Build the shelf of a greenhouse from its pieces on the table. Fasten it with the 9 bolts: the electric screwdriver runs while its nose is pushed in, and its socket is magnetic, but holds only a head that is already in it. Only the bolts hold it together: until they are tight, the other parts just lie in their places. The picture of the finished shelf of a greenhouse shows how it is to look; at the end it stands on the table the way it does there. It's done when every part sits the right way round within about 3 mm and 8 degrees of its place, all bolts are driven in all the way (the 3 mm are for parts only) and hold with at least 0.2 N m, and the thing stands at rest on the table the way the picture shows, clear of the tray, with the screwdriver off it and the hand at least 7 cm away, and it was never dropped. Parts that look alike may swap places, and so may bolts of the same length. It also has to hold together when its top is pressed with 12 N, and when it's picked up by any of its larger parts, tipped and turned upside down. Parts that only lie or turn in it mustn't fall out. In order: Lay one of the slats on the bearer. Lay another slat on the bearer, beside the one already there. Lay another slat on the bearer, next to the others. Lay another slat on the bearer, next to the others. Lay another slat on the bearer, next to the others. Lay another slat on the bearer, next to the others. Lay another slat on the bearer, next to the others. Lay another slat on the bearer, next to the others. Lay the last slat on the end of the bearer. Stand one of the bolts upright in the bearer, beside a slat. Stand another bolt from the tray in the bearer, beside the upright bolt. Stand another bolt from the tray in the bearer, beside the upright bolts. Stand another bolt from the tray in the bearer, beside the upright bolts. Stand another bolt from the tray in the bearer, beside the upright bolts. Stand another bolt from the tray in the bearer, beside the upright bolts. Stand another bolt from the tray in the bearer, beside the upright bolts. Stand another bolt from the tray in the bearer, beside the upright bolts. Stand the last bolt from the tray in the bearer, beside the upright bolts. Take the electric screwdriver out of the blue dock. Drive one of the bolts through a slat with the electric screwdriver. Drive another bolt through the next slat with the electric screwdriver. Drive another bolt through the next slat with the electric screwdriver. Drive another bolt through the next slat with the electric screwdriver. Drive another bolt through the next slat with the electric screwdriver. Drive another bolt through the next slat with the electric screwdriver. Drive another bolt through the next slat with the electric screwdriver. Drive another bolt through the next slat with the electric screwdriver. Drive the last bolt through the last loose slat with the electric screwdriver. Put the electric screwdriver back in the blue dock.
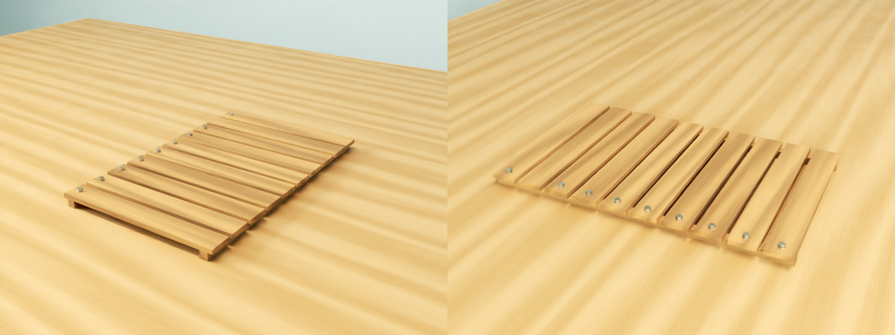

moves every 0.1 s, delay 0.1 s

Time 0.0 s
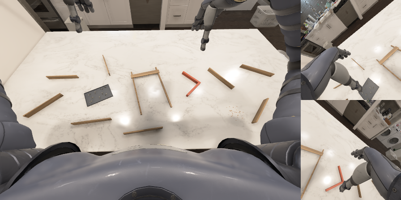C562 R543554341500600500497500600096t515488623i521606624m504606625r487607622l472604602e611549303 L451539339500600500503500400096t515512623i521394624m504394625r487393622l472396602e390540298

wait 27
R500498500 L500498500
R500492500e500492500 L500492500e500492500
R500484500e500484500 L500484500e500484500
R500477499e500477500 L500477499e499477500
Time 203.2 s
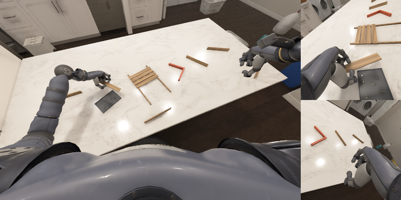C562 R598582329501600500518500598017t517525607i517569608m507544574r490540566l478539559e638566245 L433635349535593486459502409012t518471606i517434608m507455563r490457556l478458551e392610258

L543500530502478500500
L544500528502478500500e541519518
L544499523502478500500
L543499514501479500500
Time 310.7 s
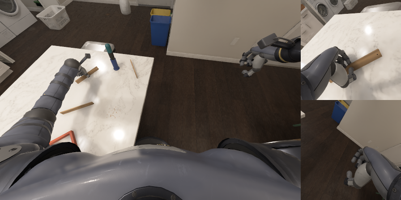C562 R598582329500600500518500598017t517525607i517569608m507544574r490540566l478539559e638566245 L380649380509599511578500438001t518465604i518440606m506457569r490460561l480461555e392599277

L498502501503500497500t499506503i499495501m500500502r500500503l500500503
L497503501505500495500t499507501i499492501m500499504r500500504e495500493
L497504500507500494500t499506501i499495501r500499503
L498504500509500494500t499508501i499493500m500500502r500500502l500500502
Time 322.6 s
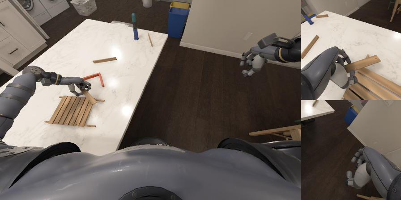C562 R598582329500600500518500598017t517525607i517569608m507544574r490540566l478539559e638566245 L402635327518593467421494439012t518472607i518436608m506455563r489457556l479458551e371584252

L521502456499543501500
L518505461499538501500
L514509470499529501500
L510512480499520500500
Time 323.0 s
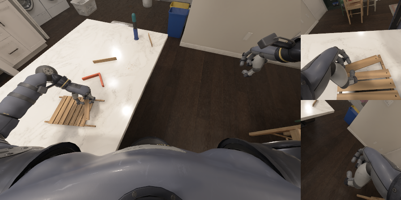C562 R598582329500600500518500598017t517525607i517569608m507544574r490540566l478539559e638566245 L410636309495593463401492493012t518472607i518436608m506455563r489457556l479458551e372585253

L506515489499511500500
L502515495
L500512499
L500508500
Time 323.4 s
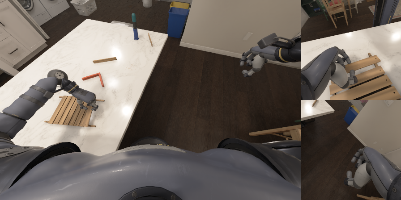C562 R598582329500600500518500598017t517525607i517569608m507544574r490540566l478539559e638566245 L411642305490592463401492507012t518472607i518436608m506455563r489457556l479458551e373588253

L500504500
hold
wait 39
L500500500500501500500
L500503502
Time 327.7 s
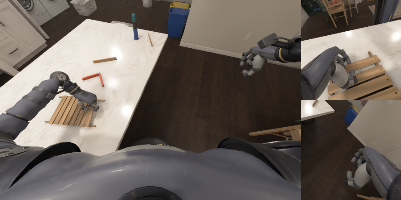C562 R598582329500600500518500598017t517525607i517569608m507544574r490540566l478539559e638566245 L411644305490592463401492507012t518472607i518436608m506455563r489457556l479458551e373589253

L500507503500502500500
L501509502
L501508501
L501506500
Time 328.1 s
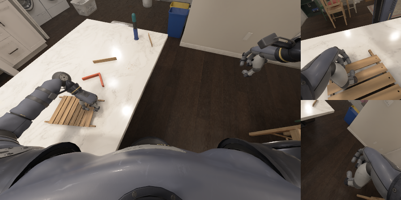C562 R598582329500600500518500598017t517525607i517569608m507544574r490540566l478539559e638566245 L412646306489592463401492509012t518472607i518436608m506455563r489457556l479458551e375590255

L500505500
L500504500
hold
hold
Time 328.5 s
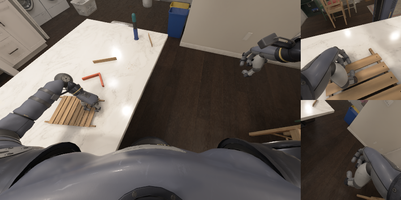C562 R598582329500600500518500598017t517525607i517569608m507544574r490540566l478539559e638566245 L412648306489592463401492509012t518472607i518436608m506455563r489457556l479458551e375591255

L500500500
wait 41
L500500500500500501500
L501499499500500503500
L501499499501500505500t500498499i500505498
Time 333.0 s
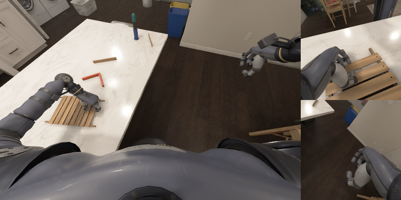C562 R598582329500600500518500598017t517525607i517569608m507544574r490540566l478539559e638566245 L412649306487592463401490509012t518472607i518436608m506455563r489457556l479458551e375591255

Lt500499500i500501500
Lt500501500i500499500
Lt500503500i500497500
Lt500504500i500496500
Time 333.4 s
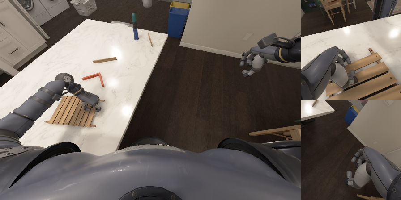C562 R598582329500600500518500598017t517525607i517569608m507544574r490540566l478539559e638566245 L412648306484592464401487509013t518473607i518435609m506455563r489457556l479458551e375591255

Lt499503500i499495500m500501503r500501502l500501502
Lm500501506r500501504l500501503
Lt499500499i500499499r501503505l501502506
L500500500500500501500i500500499m500500506r500501506l500501504
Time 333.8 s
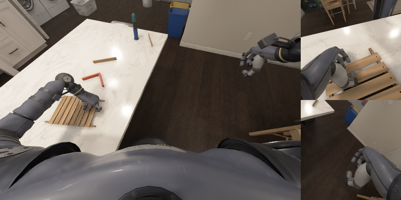C562 R598582329500600500518500598017t517525607i517569608m507544574r490540566l478539559e638566245 L412648306485592464401487509018t517476607i517430608m506456567r490459559l478459553e375591255

L499500502500500503500m500500506l500500503
L499499503500500504500r500499503l500500502
L498499503500500503500r500500502
L498500501m500500501r500500502l500501502
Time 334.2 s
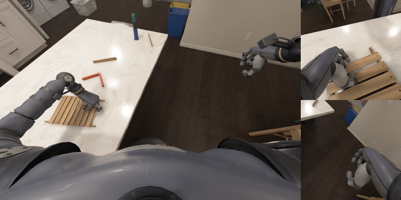C562 R598582329500600500518500598017t517525607i517569608m507544574r490540566l478539559e638566245 L411648307481591464402483509018t517476606i517431608m506456573r490459565l479460558e375591256

L498501500
Lr500500501
L499500500
L499500500
hold
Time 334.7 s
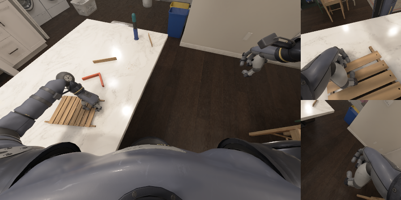C562 R598582329500600500518500598017t517525607i517569608m507544574r490540566l478539559e638566245 L411648307480591464402483509018t517476606i517431608m506456574r490460566l478461559e375591256

L499499499
L501498499
L502496499
L501492498500500498500
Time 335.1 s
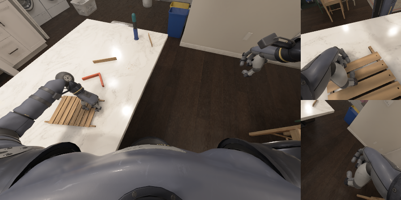C562 R598582329500600500518500598017t517525607i517569608m507544574r490540566l478539559e638566245 L410648307480591464402483509018t517476606i517430608m506456574r490460566l478461559e375590256

L500490498500500496500
L500493498
hold
hold
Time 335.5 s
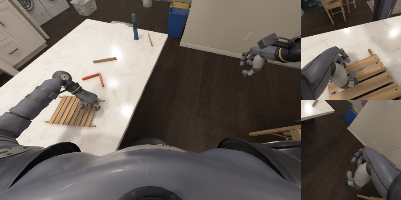C562 R598582329500600500518500598017t517525607i517569608m507544574r490540566l478539559e638566245 L411645306484592464401486509018t517476606i517430608m506456574r490460566l478461559e374589255

hold
hold
L500500500500500499500
hold
hold
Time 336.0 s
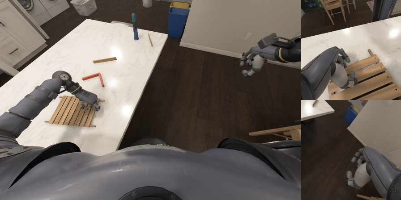C562 R598582329500600500518500598017t517525607i517569608m507544574r490540566l478539559e638566245 L411645306484592464401487509018t517476606i517430608m506456574r490460566l478461559e374589255

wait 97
L500497500
L500494500
L499487501500498500500
L499480503500496500500
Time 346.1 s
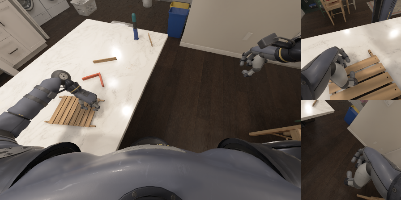C562 R598582329500600500518500598017t517525607i517569608m507544574r490540566l478539559e638566245 L411642306485592464401487508018t517476606i517430608m506456574r490460566l478461559e373588254

L498473510502490500500
L497469518504483499500
L493468528505475498500
L492469535507468498500
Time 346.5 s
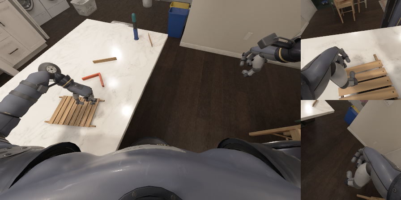C562 R598582329500600500518500598017t517525607i517569608m507544574r490540566l478539559e638566245 L410630314494594466402488484018t517476606i517430608m506456574r490460566l478461559e371583253

L492469540508464500500
L493469541508462501500
L494467540508460503500e492481493
L496464537509458504500
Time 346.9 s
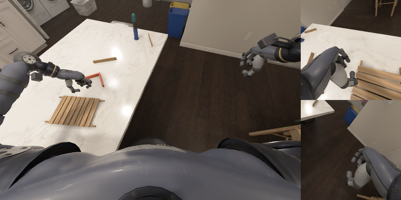C562 R598582329500600500518500598017t517525607i517569608m507544574r490540566l478539559e638566245 L407618329508597476421491440018t517476606i517430608m506456574r490460566l478461559e369579252

L501460528509459505500
L507459516508460506500
L512458504506462507500
L516457495505463507500
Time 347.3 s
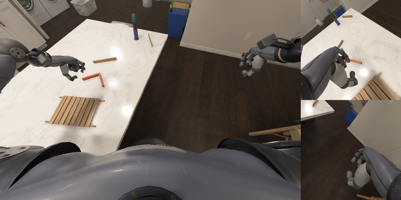C562 R598583329500600500518500598017t517525607i517569608m507544574r490540566l478539559e638566245 L408602340509599492469495405018t517476606i517430608m506456574r490460566l478461559e365570249

L516460492504466506500
L515465493502470505500
L510474495501478504500
L507483497500486503500
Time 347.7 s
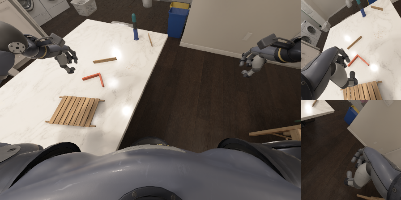C562 R598583329500600500518500598017t517525607i517569608m507544574r490540566l478539559e638566245 L414585337502600500518500402018t517476606i517430608m506456574r490460566l478461559e367570259

L503492498499493502500
hold
hold
hold
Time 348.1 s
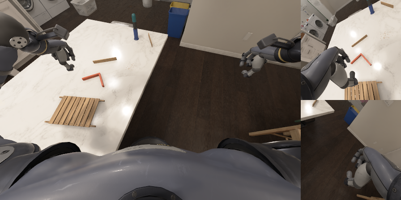C562 R598583329500600500518500598017t517525607i517569608m507544574r490540566l478539559e638566245 L415583336500600500524500403018t517476606i517430608m506456574r490460566l478461559e369571263

hold
B500500498
R503500497500501500500 L504500502500501500500 B500500490
R509500492500502500500 L510500506500503500500 B500500477
R516500485500504500500 L518500512500505500500 B500500462
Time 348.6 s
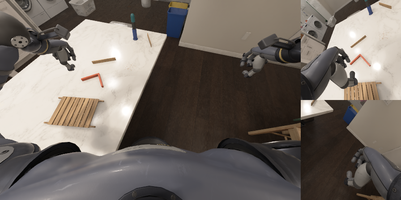C562 R600582328501600500519500598017t517525607i517569608m507544574r490540566l478539559e638570244 L417583338500600500522500402018t517476606i517430608m506456574r490460566l478461559e371572265

R521501481500506500500 L524499516500505500500 B500500450
R522501479500506500500 L526499516500505500500 B500500440
R519500480500505500500 L523500513500505500500 B500500432
R515499483499504500500 L518500510501505500500 B500500426
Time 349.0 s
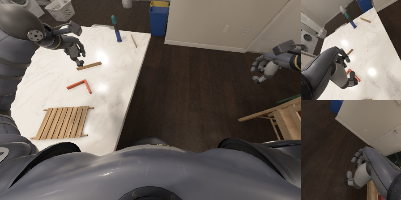C562 R608583320500600501527499596017t517525607i517569608m507544574r490540566l478539559e633583239 L427583344500600499515499401018t517476606i517430608m506456574r490460566l478461559e376576276

R511500486499503499500 L514500508501504500500 B500500424
R507500491500503499500e498504494 L510500505 B500500424
B500500426
R499499500500500500500 L499500499 B500500430
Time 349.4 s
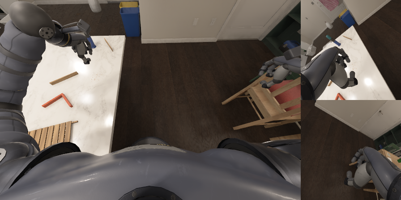C562 R611582316500600500531499595017t517525607i517569608m507544574r490540566l478539559e631586241 L431583346500600500511500401018t517476606i517430608m506456574r490460566l478461559e377577276

R495499504500498500500 L494500497500499500500 B500500438
R491500509500497500500 L489500494500498500500 B500500448
R487500514499496500500 L483500490500496500500 B500500460
R483500518500496500500 L479500488500495500500 B500500472
